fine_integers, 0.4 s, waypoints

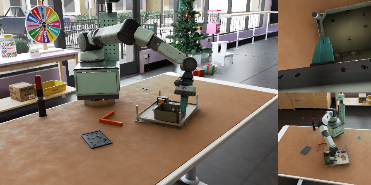R 381 445 77, 22 -13 -97, -49 -87 1, 0. Camera 1654 178 572, -95 4 -30, 5 100 -2
38123,44523,7713,29500,-7668,3811,16

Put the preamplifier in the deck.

38179,44545,7358,29453,-7645,3689,0
